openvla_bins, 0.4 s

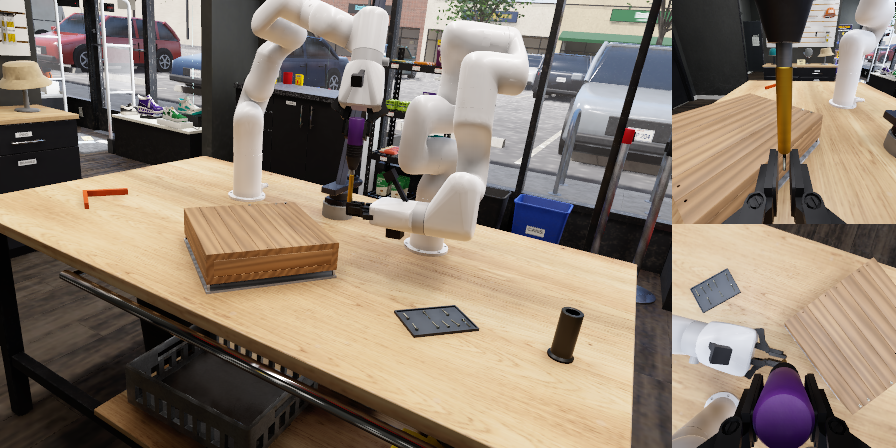R 48 -224 1150, -15 99 -4, -98 -14 16, 36. L 52 -37 1200, -90 -15 42, 44 -27 86, 10. Camera 522, 9 -94 -34

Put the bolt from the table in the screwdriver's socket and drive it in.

122 117 128 128 132 129 3 143 132 120 121 129 122 29
